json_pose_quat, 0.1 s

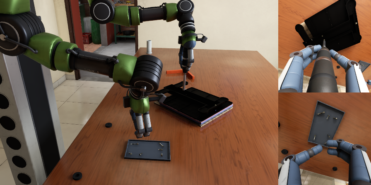R 384 -147 80, 0 0 -100, 50 -87 0, 10, tips 0 -14 129, 12 13 131, -12 13 131. L 525 237 181, 0 0 -100, 33 -94 0, 20, tips 0 19 145, 12 -17 146, -12 -19 146. Base. Camera 504 -751 511, -17 89 -42, 98 18 -2
{"right": {"position": [0.384, -0.147, 0.080], "rotation": [0.001, 0.966, 0.257, 0.001], "gripper": 0.010, "thumb": [0.000, -0.014, 0.129], "index": [0.012, 0.013, 0.131], "middle": [-0.012, 0.013, 0.131]}, "left": {"position": [0.525, 0.237, 0.181], "rotation": [0.001, 0.985, 0.170, 0.000], "gripper": 0.020, "thumb": [0.000, 0.019, 0.145], "index": [0.012, -0.017, 0.146], "middle": [-0.012, -0.019, 0.146]}, "base": [0.000, 0.000, 0.000]}

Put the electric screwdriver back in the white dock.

{"left": {"position": [0.524, 0.237, 0.182], "gripper": 0.005, "thumb": [0.000, -0.012, 0.128], "index": [0.012, 0.003, 0.138], "middle": [-0.012, 0.008, 0.133]}}
